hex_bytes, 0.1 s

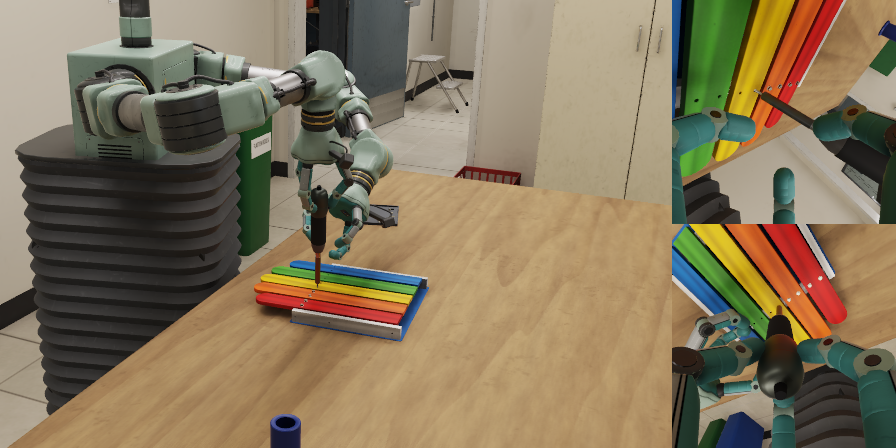R -24 444 1354, 0 99 15, -100 2 -8, 28, tips 0 -25 144, 18 10 144, -18 10 143. L -4 563 1426, -38 59 -71, 62 -41 -67, 49, tips 0 33 134, 28 -16 133, -28 -16 134. Base. Camera 1421, 1 34 94, 100 -2 0

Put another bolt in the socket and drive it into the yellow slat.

7D57FC80F801822800E80800800800800800800800800800800800800800800800A6F800800800800800800800800800800800800
